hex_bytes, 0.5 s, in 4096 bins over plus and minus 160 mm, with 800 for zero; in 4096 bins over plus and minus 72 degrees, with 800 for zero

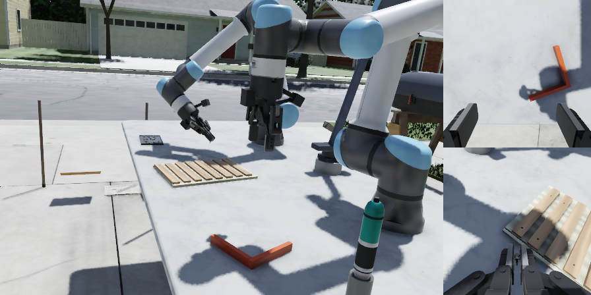R -24 351 1445, 70 60 -40, -42 -12 -90, 6. L 107 212 860, 0 100 0, 31 0 -95, 85. Camera 443, 2 26 96, 100 -7 0

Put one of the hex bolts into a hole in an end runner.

91A889B8F7C793F8F9FF0800801800800800800000
